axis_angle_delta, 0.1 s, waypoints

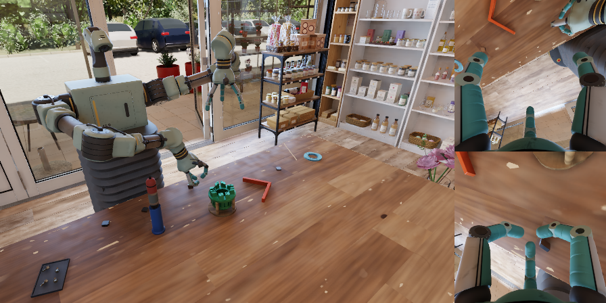R 376 232 809, 12 40 -91, -25 -87 -42, 24, tips 0 -20 132, 17 10 132, -17 10 132. L 349 390 1116, 0 0 -100, 0 -100 0, 142, tips 0 82 147, 71 -41 147, -71 -41 147. Base. Camera 1252 -254 1460, -72 52 -46, 59 81 -1

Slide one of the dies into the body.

right position: -2.0 -1.4 -0.4; rotation: 0.03 0.50 -0.86 0.2; gripper: 2.3; thumb: 0.0 0.0 0.0; index: 0.0 0.0 0.0; middle: 0.0 0.0 0.0
left position: 0.0 0.0 0.0
